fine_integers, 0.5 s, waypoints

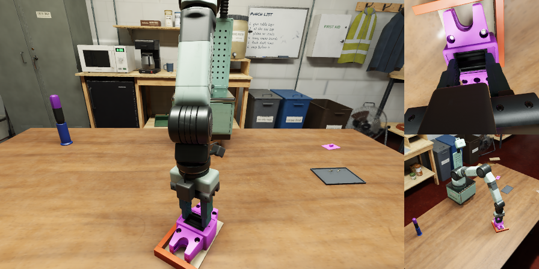R 533 -41 829, 2 5 -100, -53 -85 -6, 42. Camera 877 -56 1187, -91 6 -41, 5 100 3
53283,-4062,82945,-29637,8467,-116,4184

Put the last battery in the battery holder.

53006,-4250,82722,-29717,8487,-115,3578
